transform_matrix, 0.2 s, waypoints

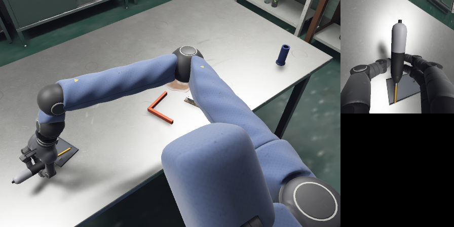R 683 313 66, 19 40 -90, 89 32 33, 25, tips 0 -24 176, 15 23 177, -15 23 177. Base. Camera -23 142 997, 58 -30 -76, -46 -89 0
matrix: -0.417 0.890 0.185 0.683 0.858 0.319 0.402 0.313 0.298 0.327 -0.897 0.066; gripper: 0.025; thumb: 0.000 -0.024 0.176; index: 0.015 0.023 0.177; middle: -0.015 0.023 0.177
base: 0.000 0.000 0.000

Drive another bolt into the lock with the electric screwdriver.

matrix: -0.447 0.889 0.104 0.654 0.876 0.411 0.251 0.290 0.180 0.203 -0.963 0.057; gripper: 0.010; thumb: 0.000 0.005 0.163; index: 0.015 0.002 0.169; middle: -0.015 0.000 0.168
